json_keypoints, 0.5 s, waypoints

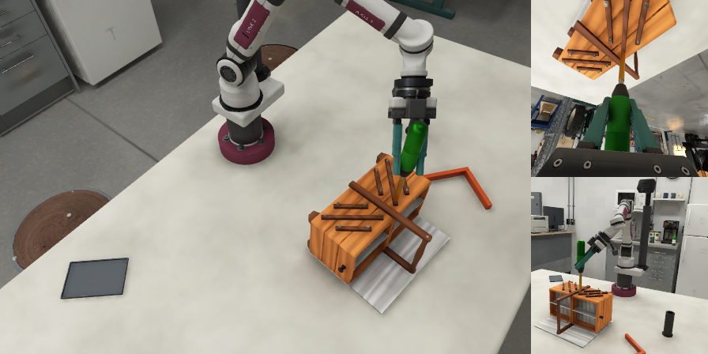R 499 -48 285, 39 -54 -74, 81 58 0, 33. Camera 645 -603 921, -44 45 -78, 77 64 -6
{"arm": {"points": [451.8, 17.4, 374.0, 477.2, -63.2, 284.9, 520.0, -32.6, 285.0]}}

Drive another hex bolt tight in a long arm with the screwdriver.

{"arm": {"points": [452.5, 17.6, 370.8, 490.8, -54.1, 281.9, 508.3, -41.6, 282.0]}}
